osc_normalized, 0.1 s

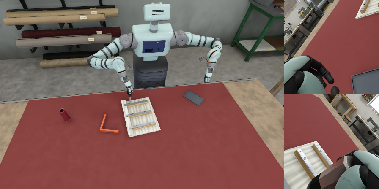R 509 -239 189, 0 5 -100, 94 35 2, 26, tips 12 19 104, 18 59 105, 4 56 104. L 470 342 171, 0 0 -100, -94 34 0, 2, tips 15 -29 91, 15 -51 91, 6 -36 63. Base. Camera 1252 -260 981, -66 10 -75, 14 99 1

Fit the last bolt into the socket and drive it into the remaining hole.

[0.000, 0.000, 0.000, 0.000, 0.000, 0.000, 0.72, 0.000, 0.000, 0.000, 0.000, 0.000, 0.000, 0.000, 0.000, 0.000, 0.000, 0.000, 0.000, 0.000, 0.000, 0.000, 0.95, 0.000, 0.000, 0.000, 0.000, 0.000, 0.000, 0.000, 0.000, 0.000, 0.000, 0.000, 0.000]
